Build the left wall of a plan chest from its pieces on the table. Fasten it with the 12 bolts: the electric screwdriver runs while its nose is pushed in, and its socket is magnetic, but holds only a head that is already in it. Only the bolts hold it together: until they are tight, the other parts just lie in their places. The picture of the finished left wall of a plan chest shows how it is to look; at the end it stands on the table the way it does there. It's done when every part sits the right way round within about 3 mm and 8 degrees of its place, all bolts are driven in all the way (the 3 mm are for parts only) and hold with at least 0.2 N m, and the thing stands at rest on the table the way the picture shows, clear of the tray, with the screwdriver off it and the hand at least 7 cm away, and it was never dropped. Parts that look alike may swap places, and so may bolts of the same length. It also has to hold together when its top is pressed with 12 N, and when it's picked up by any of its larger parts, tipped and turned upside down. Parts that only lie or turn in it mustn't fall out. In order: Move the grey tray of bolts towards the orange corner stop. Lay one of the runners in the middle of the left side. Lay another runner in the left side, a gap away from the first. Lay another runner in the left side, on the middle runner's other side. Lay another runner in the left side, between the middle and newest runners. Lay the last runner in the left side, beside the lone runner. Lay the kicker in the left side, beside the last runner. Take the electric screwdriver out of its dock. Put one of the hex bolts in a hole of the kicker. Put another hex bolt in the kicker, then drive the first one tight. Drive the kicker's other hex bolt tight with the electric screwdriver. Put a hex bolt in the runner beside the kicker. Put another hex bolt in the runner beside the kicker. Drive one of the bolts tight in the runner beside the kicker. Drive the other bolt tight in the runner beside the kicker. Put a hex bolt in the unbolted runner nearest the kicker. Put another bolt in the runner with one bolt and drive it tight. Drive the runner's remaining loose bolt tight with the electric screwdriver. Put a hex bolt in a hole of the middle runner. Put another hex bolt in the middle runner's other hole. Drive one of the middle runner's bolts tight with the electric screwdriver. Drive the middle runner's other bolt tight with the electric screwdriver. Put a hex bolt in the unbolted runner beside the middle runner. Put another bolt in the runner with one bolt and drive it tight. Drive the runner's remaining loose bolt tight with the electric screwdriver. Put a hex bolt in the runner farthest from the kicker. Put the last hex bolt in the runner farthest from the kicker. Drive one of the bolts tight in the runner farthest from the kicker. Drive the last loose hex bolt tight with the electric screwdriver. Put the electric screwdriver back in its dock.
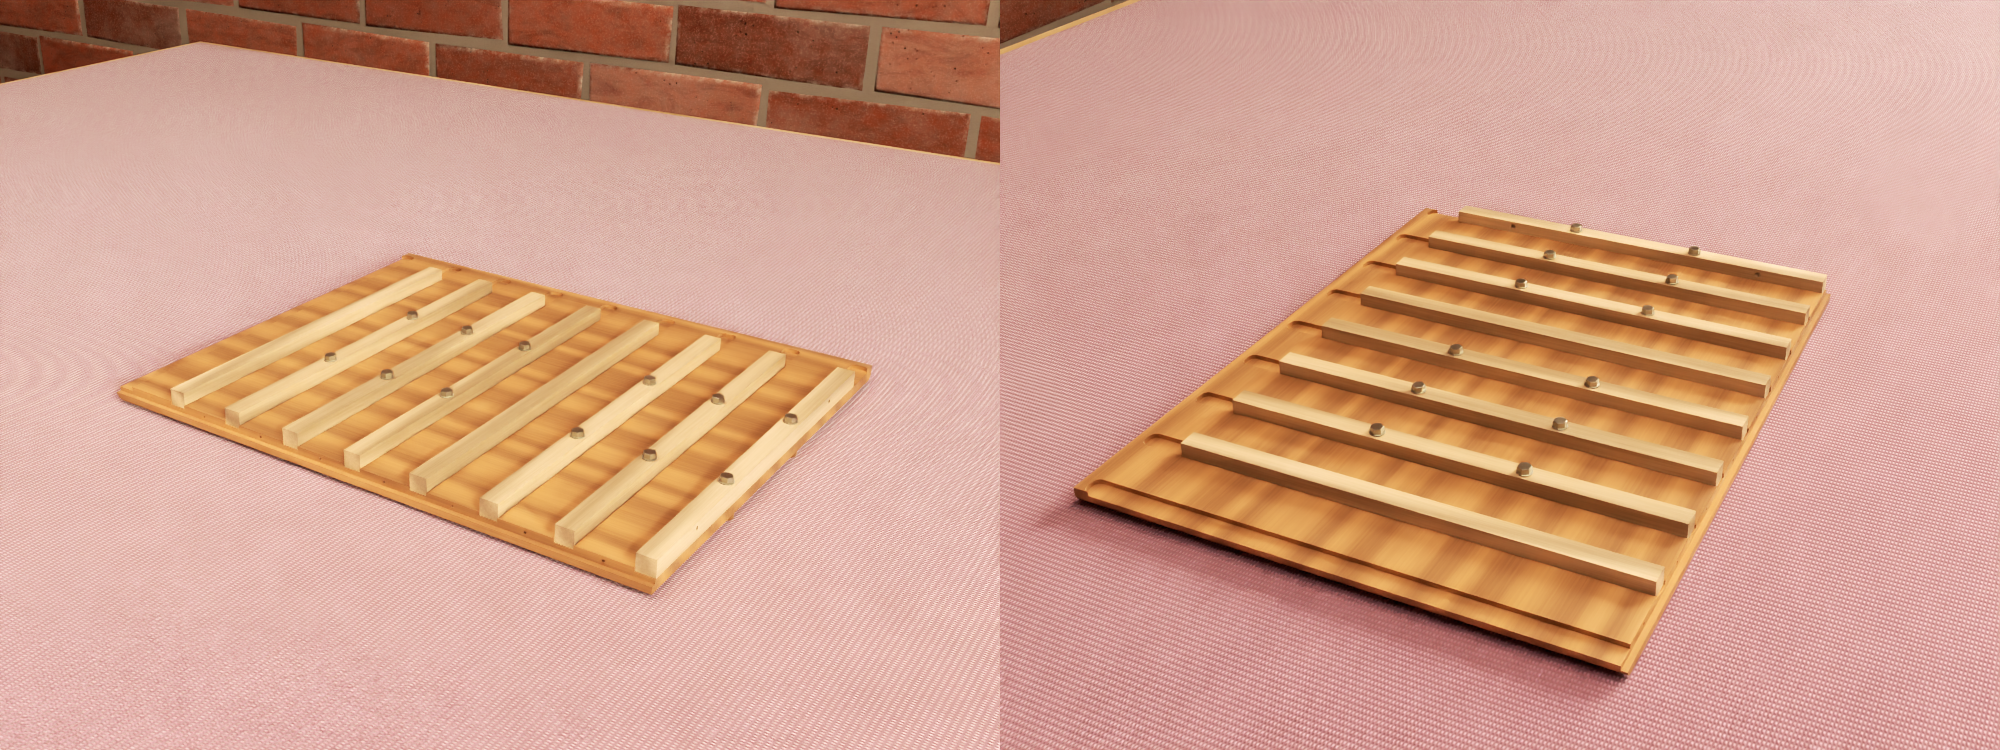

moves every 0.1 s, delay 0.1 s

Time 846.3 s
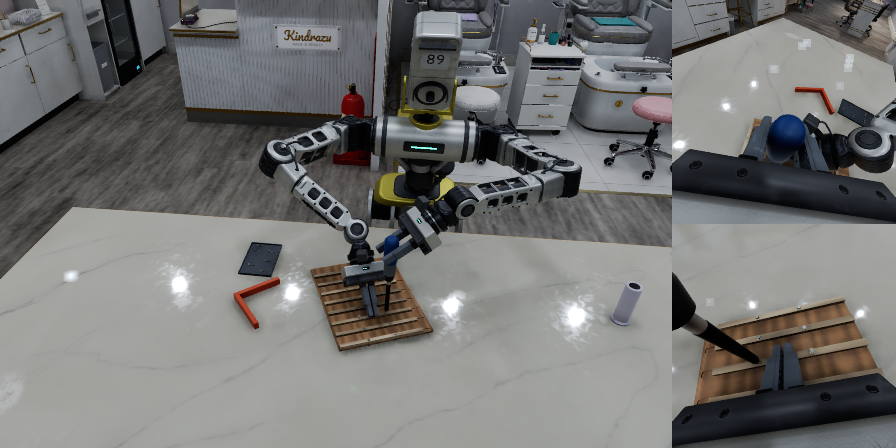C534 R525726483519567429404499473002e461656559 L527681486418553476472500596034e639651526

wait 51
L500500500
L501502500
L501503500
L500503500
L499502500
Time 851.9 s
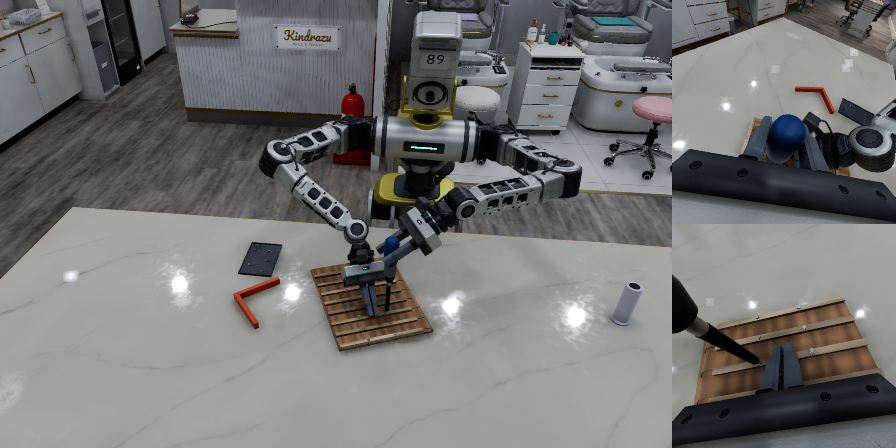C534 R525726483519567429404499473002e461656559 L527681486418553476472500596034e639652526

L498501500
hold
L498501499
hold
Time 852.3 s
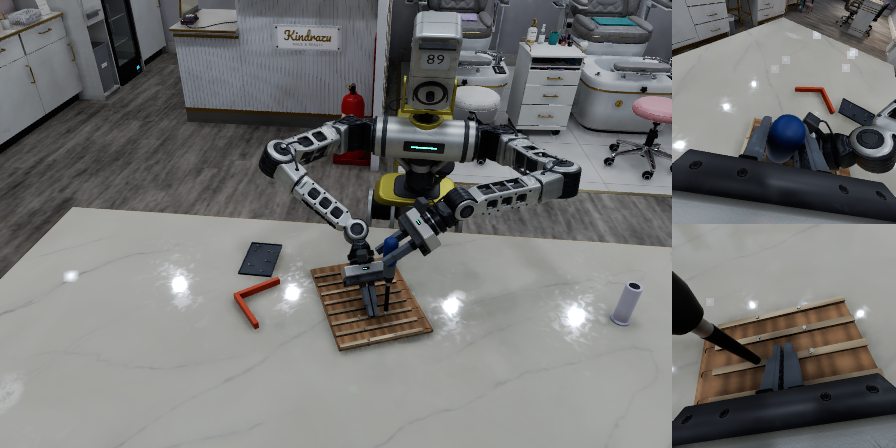C534 R525726483520567429404499473002e461656559 L527682486418553476472500596034e639652526

L499500499
hold
L500500500
L500500501
